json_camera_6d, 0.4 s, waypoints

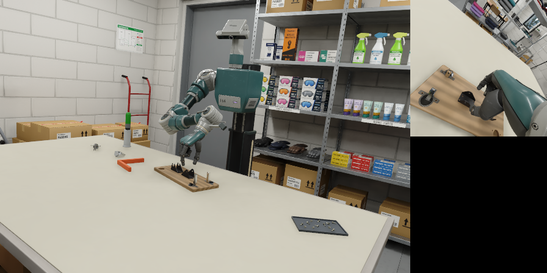R -67 107 1313, -12 98 18, -79 2 -61, 26, tips 15 18 124, 15 75 126, 7 44 74, -10 41 66, -21 39 60. Base. Camera 420, 9 -98 -18
{"arm": {"position": [-0.067, 0.107, 1.313], "rotation": [0.599, 0.212, -0.772, -0.792, 0.015, -0.610], "gripper": 0.026, "thumb": [0.015, 0.018, 0.124], "index": [0.015, 0.075, 0.126], "middle": [0.007, 0.044, 0.074], "ring": [-0.010, 0.041, 0.066], "little": [-0.021, 0.039, 0.060]}, "base": [0.000, 0.000, 0.000]}

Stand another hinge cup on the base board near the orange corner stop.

{"arm": {"position": [-0.096, 0.092, 1.335], "rotation": [0.715, 0.208, -0.668, -0.689, 0.044, -0.724], "gripper": 0.025, "thumb": [0.015, 0.021, 0.124], "index": [0.015, 0.073, 0.125], "middle": [0.007, 0.044, 0.075], "ring": [-0.010, 0.041, 0.066], "little": [-0.021, 0.039, 0.060]}, "base": [0.000, 0.000, 0.000]}
